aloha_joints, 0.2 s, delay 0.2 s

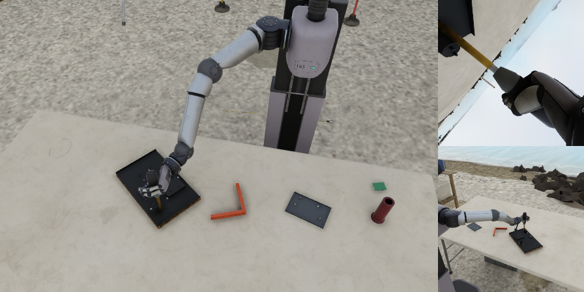R joints 84 43 40 50 -24 36 -103, 676 -483 163, 48 -85 -21, 87 49 3, 0, tips 12 33 100, 17 37 103, 5 38 101, -11 39 102. Torso joints 824. Base. Camera 1235 -86 1125, -64 -15 -76, -21 98 -1
[1.465, 0.751, 0.699, 0.875, -0.411, 0.633, -1.790, 0.00, 0.012, 0.033, 0.100, 0.017, 0.037, 0.103, 0.005, 0.038, 0.101, -0.011, 0.039, 0.102, 0.824, 0.000, 0.000, 0.000]

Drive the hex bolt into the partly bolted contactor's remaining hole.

[1.443, 0.737, 0.699, 0.847, -0.417, 0.630, -1.776, 0.00, 0.018, 0.047, 0.095, 0.015, 0.013, 0.085, 0.004, 0.036, 0.099, -0.011, 0.039, 0.102, 0.824, 0.000, 0.000, 0.000]
